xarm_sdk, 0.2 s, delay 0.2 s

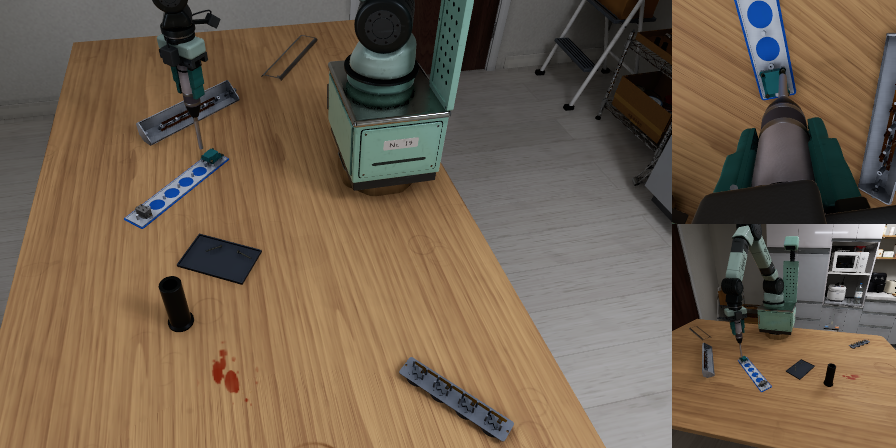R 417 -120 206, -1 0 -100, 71 -71 -1, 37. Camera 345 1025 859, -17 -70 -70, -98 22 2
arm.set_servo_cartesian([416.8, -120.0, 206.5, -179.6, 0.5, 45.0])
arm.set_gripper_position(331)

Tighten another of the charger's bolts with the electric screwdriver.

arm.set_servo_cartesian([417.1, -119.2, 203.6, -179.7, 0.6, 45.1])
arm.set_gripper_position(231)
